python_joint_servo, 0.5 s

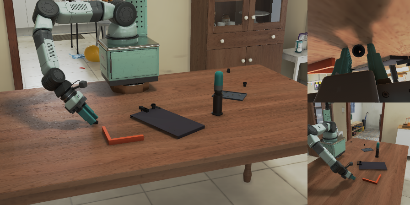R joints 80 82 46 93 -18 40 72, 391 -264 21, 29 61 -74, -90 43 0, 29. Camera 1975 -530 685, -89 30 -35, 32 95 -1
arm.servo_j([1.400, 1.424, 0.797, 1.622, -0.307, 0.702, 1.265])
arm.gripper.move(0.029)

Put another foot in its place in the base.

arm.servo_j([1.397, 1.423, 0.796, 1.622, -0.306, 0.699, 1.267])
arm.gripper.move(0.000)
